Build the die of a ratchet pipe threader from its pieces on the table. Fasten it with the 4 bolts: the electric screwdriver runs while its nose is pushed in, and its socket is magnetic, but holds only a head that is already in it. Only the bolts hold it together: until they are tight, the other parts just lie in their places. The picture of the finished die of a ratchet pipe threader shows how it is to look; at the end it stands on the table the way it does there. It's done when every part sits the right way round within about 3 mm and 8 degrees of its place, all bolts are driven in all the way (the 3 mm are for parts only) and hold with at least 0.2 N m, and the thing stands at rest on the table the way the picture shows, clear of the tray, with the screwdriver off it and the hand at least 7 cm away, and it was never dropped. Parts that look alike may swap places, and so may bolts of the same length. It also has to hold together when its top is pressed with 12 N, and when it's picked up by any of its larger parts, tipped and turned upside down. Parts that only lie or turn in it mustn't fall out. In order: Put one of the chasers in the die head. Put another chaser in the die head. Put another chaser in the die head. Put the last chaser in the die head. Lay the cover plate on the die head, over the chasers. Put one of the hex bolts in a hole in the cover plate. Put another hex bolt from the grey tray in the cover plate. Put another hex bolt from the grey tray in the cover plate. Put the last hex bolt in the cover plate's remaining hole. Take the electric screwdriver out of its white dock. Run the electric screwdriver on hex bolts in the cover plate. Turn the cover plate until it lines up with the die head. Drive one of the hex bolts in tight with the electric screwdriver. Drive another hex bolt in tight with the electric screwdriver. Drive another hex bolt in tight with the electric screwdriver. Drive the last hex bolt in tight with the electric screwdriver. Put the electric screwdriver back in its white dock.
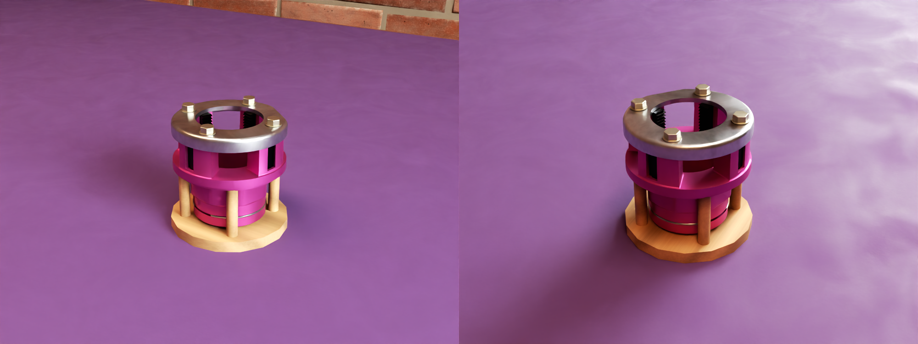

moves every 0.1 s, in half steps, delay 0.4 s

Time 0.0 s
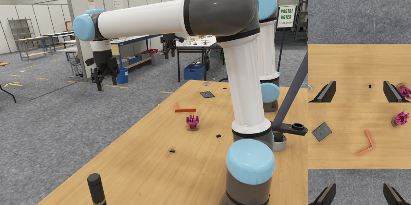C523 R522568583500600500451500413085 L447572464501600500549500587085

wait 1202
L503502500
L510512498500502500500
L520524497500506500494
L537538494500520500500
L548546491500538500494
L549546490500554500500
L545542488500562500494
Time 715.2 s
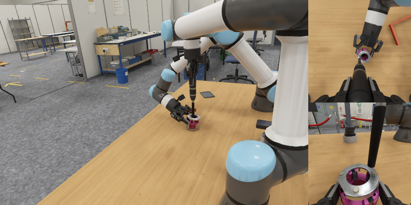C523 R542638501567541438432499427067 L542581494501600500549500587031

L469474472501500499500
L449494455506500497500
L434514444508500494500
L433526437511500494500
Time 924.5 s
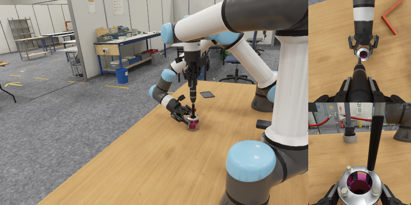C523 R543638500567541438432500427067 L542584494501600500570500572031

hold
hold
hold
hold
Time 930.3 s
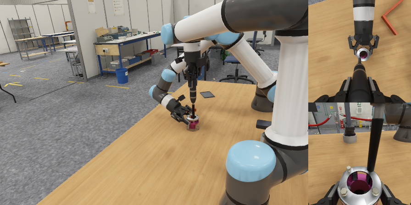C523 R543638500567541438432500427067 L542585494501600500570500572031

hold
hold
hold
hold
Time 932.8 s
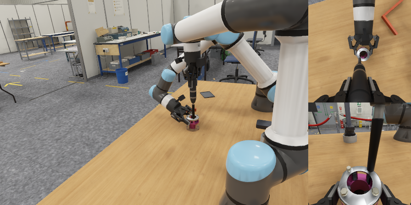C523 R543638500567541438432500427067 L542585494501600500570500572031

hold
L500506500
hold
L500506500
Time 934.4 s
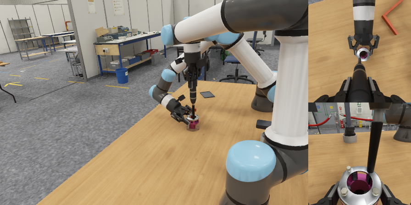C523 R543638500567541438432500427067 L542586494501600500570500572031

hold
hold
hold
hold
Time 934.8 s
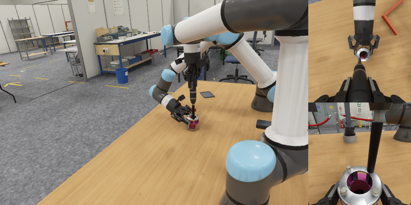C523 R543638500567541438432500427067 L542586494501600500570500572031

L501508499
hold
L500506500
hold
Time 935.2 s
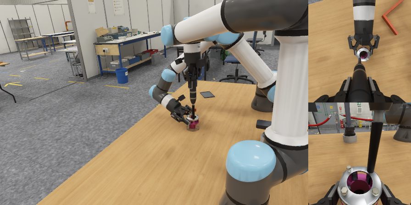C523 R543638500567541438432500427067 L542586494501600500570500572031

hold
hold
hold
hold
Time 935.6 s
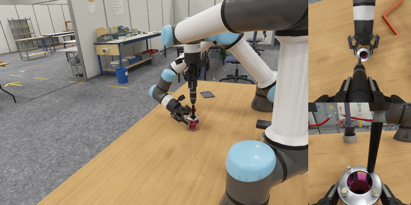C523 R543638500567541438432500427067 L542586494501600500570500572031

hold
hold
hold
hold
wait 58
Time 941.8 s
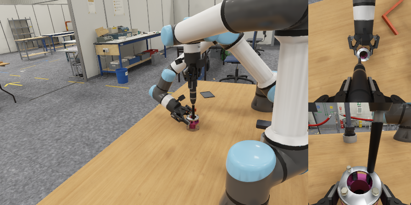C523 R543638500567541438432500427067 L542586494501600500570500572031

hold
hold
hold
hold
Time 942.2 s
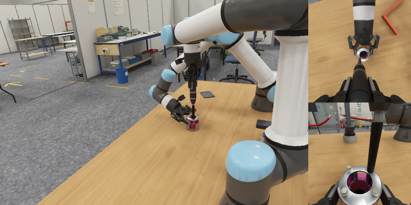C523 R543638500567541438432500427067 L542586494501600500570500572031

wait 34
L500492500
L499472501
L500460508
L499452518
L499466530
L499482541
L499502547
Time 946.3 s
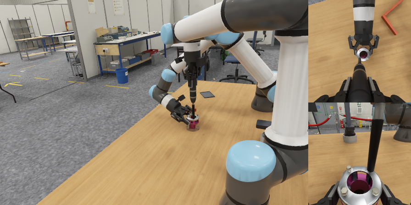C523 R543638500567541438432500427067 L542582494501600500570500572031

L499514547
L500522534
L502520516
L501512504
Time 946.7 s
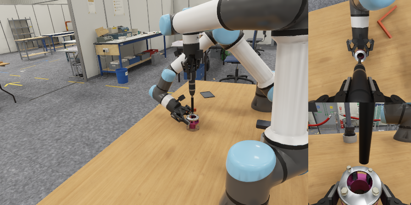C523 R543638500567541438432500427067 L542576501501600500570500572031

L501502501
hold
hold
hold
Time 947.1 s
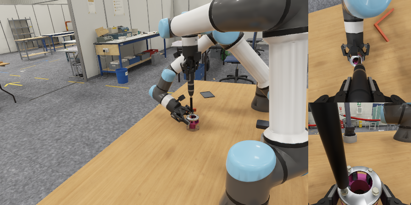C523 R543638500567541438432500427067 L542581507501600500570500572031

hold
hold
hold
hold
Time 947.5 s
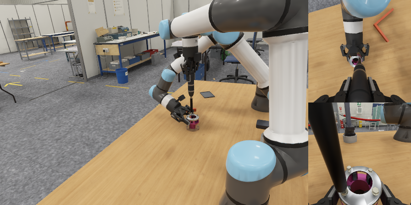C523 R543638500567541438432500427067 L542581508501600500570499572031

hold
hold
hold
hold
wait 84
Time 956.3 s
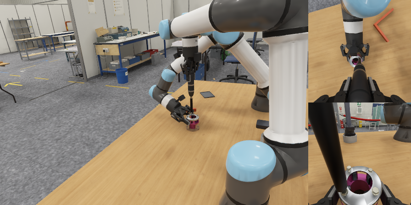C523 R543638500567541438432500427067 L542581508501600500570500572031

hold
hold
hold
hold
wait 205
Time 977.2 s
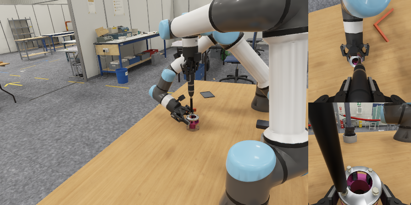C523 R543638500567541438432500427067 L542581508501600500570500572031

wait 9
L497500500
L493502499
L493504499
L499504499
L500502500
L500502500
hold
hold
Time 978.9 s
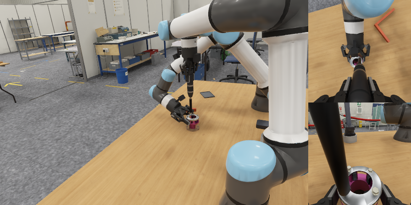C523 R543638500567541438432500427067 L541582507501600500570499572031

hold
L501502499
hold
hold
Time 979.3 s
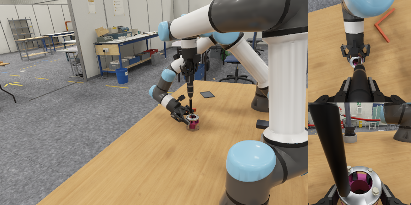C523 R543638500567541438432500427067 L541583507501600500570499572031

hold
hold
hold
hold
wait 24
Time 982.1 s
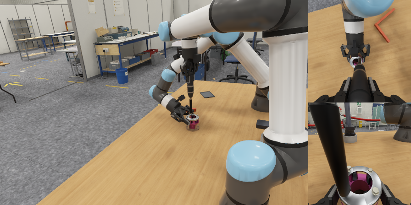C523 R543638500567541438432500427067 L541583507501600500570499572031

hold
hold
hold
hold
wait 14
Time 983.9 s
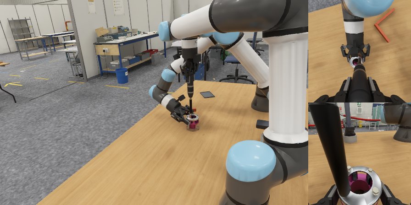C523 R543638500567541438432500427067 L541583507501600500570499572031

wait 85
L503502500
L504502501
hold
L503502500
hold
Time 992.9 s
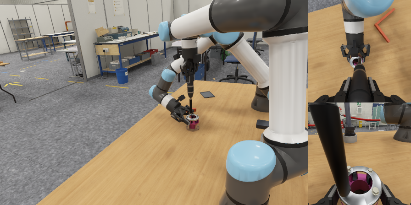C523 R543638500567541438432500427067 L541583507501600500570499572031

hold
hold
hold
hold
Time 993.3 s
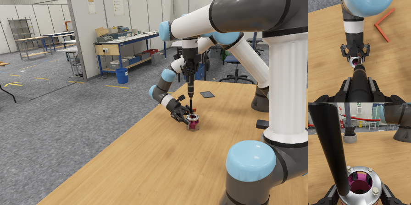C523 R543638500567541438432500427067 L542583507500600500570500572031

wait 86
L500504500
L501506501
L501506501
hold
L500506500
hold
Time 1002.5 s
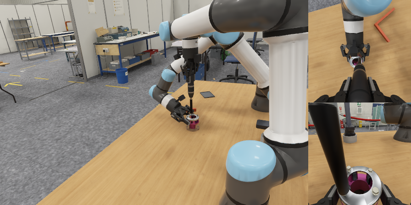C523 R543638500567541438432500427067 L542583507500600500570500572031

L501506499
hold
L500508500
hold
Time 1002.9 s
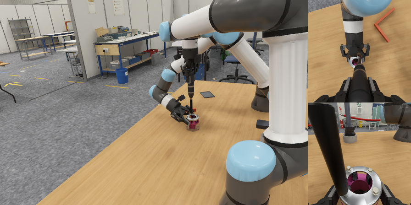C523 R543638500567541438432500427067 L542583507501600500570499572031

hold
L501504499
L501506499
hold
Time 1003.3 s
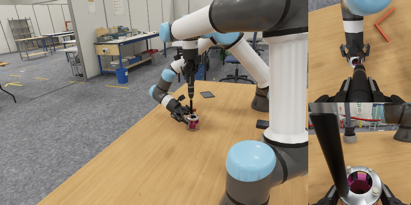C523 R543638500567541438432500427067 L542584507500600500570500572031

L500506500
hold
L500506500
hold
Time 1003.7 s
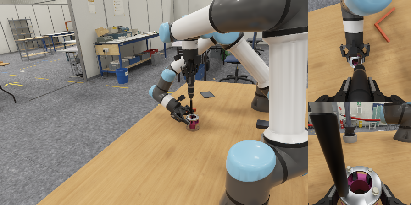C523 R543638500567541438432500427067 L542584507500600500570500572031

L500506500
hold
L500506500
hold
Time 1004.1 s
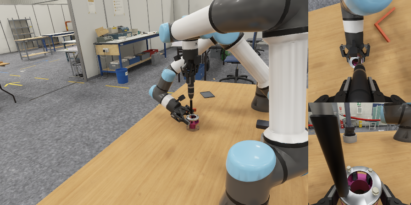C523 R543638500567541438432500427067 L542584507500600500570500572031

L501506499
hold
L500506500
hold
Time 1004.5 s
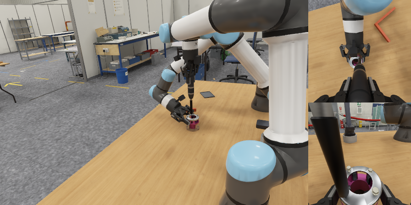C523 R543638500567541438432500427067 L542585507501600500570500572031

hold
hold
L500506500
hold
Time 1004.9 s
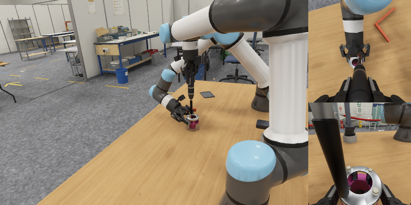C523 R543638500567541438432500427067 L542585507501600500570499572031

hold
L500506500
hold
hold
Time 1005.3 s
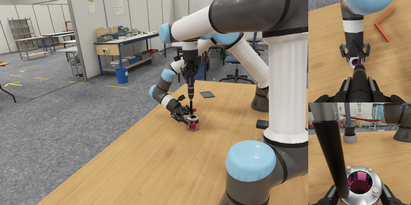C523 R543638500567541438432500427067 L542585507501600500570499572031

hold
L501506499
hold
L501506501
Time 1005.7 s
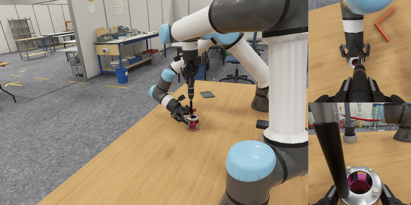C523 R543638500567541438432500427067 L542585507501600500570499572031

hold
hold
hold
L500506500
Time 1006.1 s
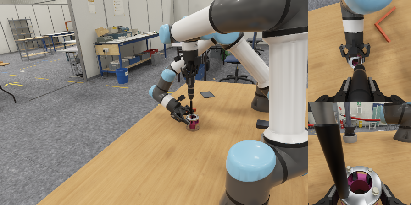C523 R543638500567541438432500427067 L542585507500600500570499572031

hold
L500506500
hold
L500506500
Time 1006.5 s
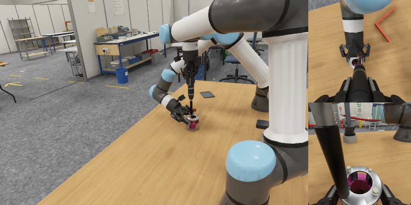C523 R543638500567541438432500427067 L542585507500600500570500572031

hold
L500508500
hold
hold
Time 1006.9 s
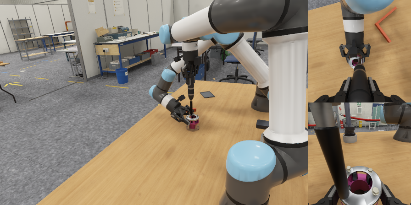C523 R543638500567541438432500427067 L542586507500600500569500572031

hold
hold
hold
hold
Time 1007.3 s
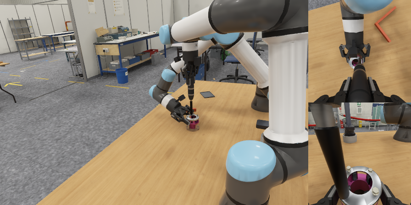C523 R543638500567541438432500427067 L542586507501600500570500572031

hold
hold
hold
hold
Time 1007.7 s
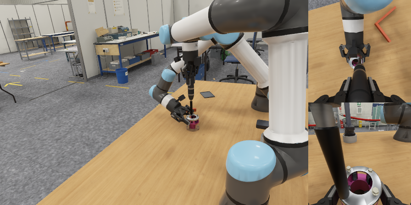C523 R543638500567541438432500427067 L542586507501600500570500572031

hold
hold
hold
hold
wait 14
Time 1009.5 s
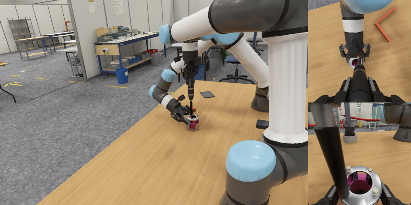C523 R543638500567541438432500427067 L542586507501600500570500572031

hold
hold
hold
hold
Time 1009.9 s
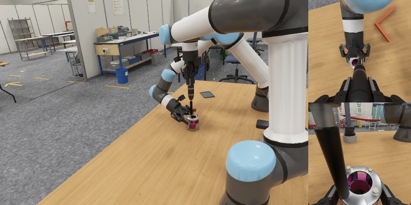C523 R543638500567541438432500427067 L542586507501600500570500572031

hold
hold
hold
hold
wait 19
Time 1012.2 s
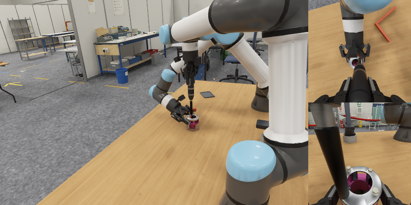C523 R543638500567541438432500427067 L542586507501600500570500572031

hold
hold
hold
hold
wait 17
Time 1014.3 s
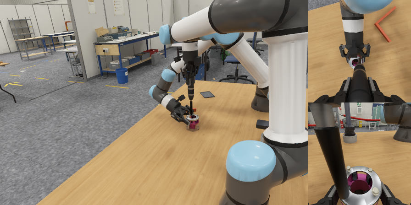C523 R543638500567541438432500427067 L542586507501600500570500572031

hold
hold
hold
hold
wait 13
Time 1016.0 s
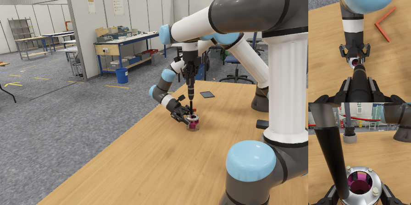C523 R543638500567541438432500427067 L542586507501600500570500572031

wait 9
L501504499
L500492500
L500478500
L496468496
L493458490
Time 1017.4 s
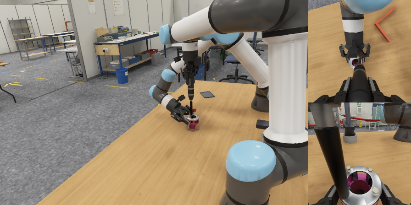C523 R543638500567541438432500427067 L542586507501600500570500572031

L484466485
L479480479
L477498475
L480510475
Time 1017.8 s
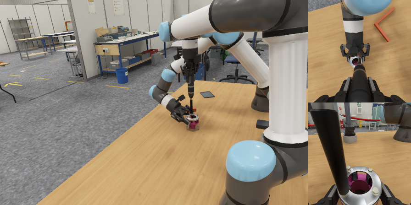C523 R543638500567541438432500427067 L541581507501600500570500571031

L486516483
L491514492
L496508496
hold
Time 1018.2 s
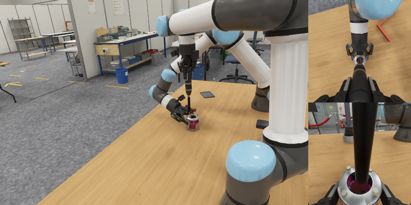C523 R543638500567541438432500427067 L537578502501600500570499572031

L500500503
hold
hold
hold
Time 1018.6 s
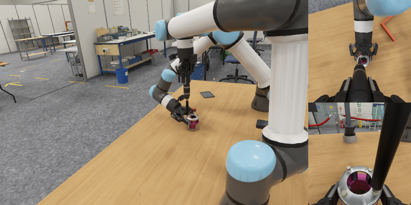C523 R543638500567541438432500427067 L535581500501600500570499572031

hold
hold
hold
hold
hold
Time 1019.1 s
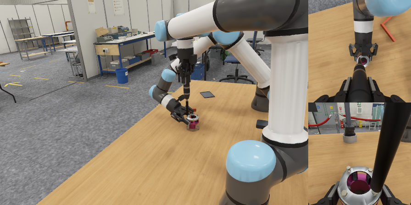C523 R543638500567541438432500427067 L535581500501600500570499572031

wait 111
L500502500
L500506500
L500506500
L499504501
L500502500
hold
L500502500
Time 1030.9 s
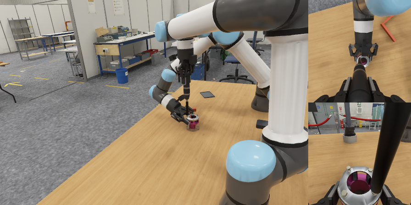C523 R543638500567541438432500427067 L535583500501600500570499572031

hold
L500498500
hold
hold
